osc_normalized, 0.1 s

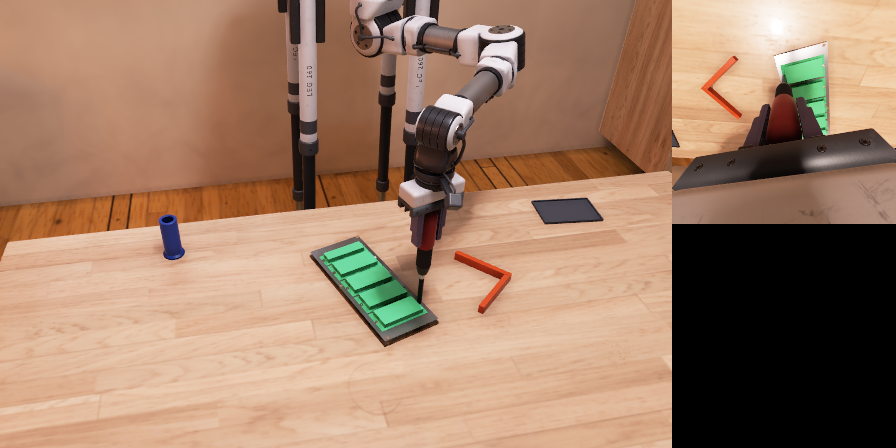R 825 -51 193, -1 0 -100, 30 -96 0, 35. Base. Camera 1693 -405 894, -79 17 -59, 20 98 0

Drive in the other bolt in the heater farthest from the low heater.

[0.000, 0.000, -0.003, 0.000, 0.000, 0.000, 1.00, 0.000, 0.000, 0.000]
